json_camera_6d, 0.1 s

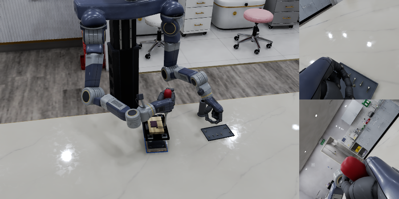R 99 -40 1614, 32 -63 71, 95 15 -29, 0, tips 35 62 104, 20 35 71, 5 36 68, -9 32 63, -22 31 60. L 317 123 1747, -18 94 29, -95 -24 18, 0, tips 18 -40 106, 20 -52 108, 6 -45 62, -10 -43 56, -22 -42 51. Base. Camera 1149, 2 -82 -57
{"right": {"position": [0.099, -0.040, 1.614], "rotation": [-0.075, -0.760, -0.645, 0.946, 0.151, -0.288], "gripper": 0.000, "thumb": [0.035, 0.062, 0.104], "index": [0.020, 0.035, 0.071], "middle": [0.005, 0.036, 0.068], "ring": [-0.009, 0.032, 0.063], "little": [-0.022, 0.031, 0.060]}, "left": {"position": [0.317, 0.123, 1.747], "rotation": [-0.242, 0.249, -0.938, -0.954, -0.237, 0.183], "gripper": 0.000, "thumb": [0.018, -0.040, 0.106], "index": [0.020, -0.052, 0.108], "middle": [0.006, -0.045, 0.062], "ring": [-0.010, -0.043, 0.056], "little": [-0.022, -0.042, 0.051]}, "base": [0.000, 0.000, 0.000]}

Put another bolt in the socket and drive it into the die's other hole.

{"right": {"position": [0.114, -0.030, 1.584], "rotation": [-0.070, -0.692, -0.719, 0.923, 0.228, -0.309], "gripper": 0.000, "thumb": [0.035, 0.063, 0.103], "index": [0.022, 0.045, 0.055], "middle": [0.005, 0.045, 0.057], "ring": [-0.011, 0.043, 0.054], "little": [-0.022, 0.041, 0.049]}, "left": {"position": [0.278, 0.128, 1.726], "rotation": [-0.201, 0.093, -0.975, -0.889, -0.435, 0.142], "gripper": 0.000, "thumb": [0.018, -0.045, 0.104], "index": [0.020, -0.047, 0.105], "middle": [0.006, -0.045, 0.062], "ring": [-0.011, -0.043, 0.056], "little": [-0.021, -0.041, 0.051]}, "base": [0.000, 0.000, 0.000]}
